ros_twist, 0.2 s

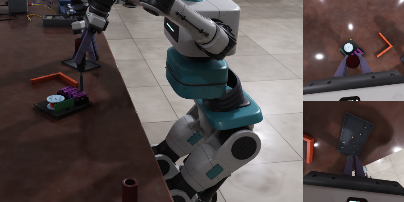R 393 -288 39, -20 18 -96, -68 -73 0, 9. L 487 74 177, 42 0 -91, 1 -100 0, 37. Base. Camera 589 1675 758, -20 -88 -42, -98 21 4

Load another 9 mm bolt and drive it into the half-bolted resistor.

right_twist: {linear: {x: 0.000, y: 0.000, z: -0.005}, angular: {x: 0.00, y: 0.00, z: 0.00}}
right_gripper: {position: 0.009}
left_twist: {linear: {x: 0.002, y: 0.001, z: -0.002}, angular: {x: 0.00, y: 0.00, z: 0.00}}
left_gripper: {position: 0.026}
cmd_vel: {linear: {x: 0.000, y: 0.000}, angular: {z: 0.00}}
